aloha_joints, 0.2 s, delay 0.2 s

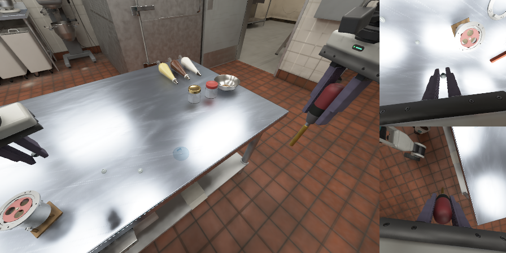R joints 120 59 -97 100 -71 105 -55, 428 -315 263, 0 0 -100, 99 15 0, 36. L joints 67 84 -52 134 -103 104 -88, 367 407 170, 26 28 -93, -74 68 0, 17. Torso joints 285. Base. Head 0 45. Camera 152 0 496, 71 0 -71, 0 -100 0
[1.170, 1.468, -0.909, 2.338, -1.806, 1.820, -1.532, 0.13, 2.097, 1.030, -1.695, 1.753, -1.247, 1.840, -0.968, 0.28, 0.285, 0.000, 0.000, 0.000, -0.001, 0.786]

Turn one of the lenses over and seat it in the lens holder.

[1.180, 1.393, -0.909, 2.313, -1.826, 1.851, -1.538, 0.12, 2.107, 1.082, -1.691, 1.778, -1.250, 1.863, -0.957, 0.20, 0.285, 0.000, 0.000, 0.173, 0.000, 0.786]
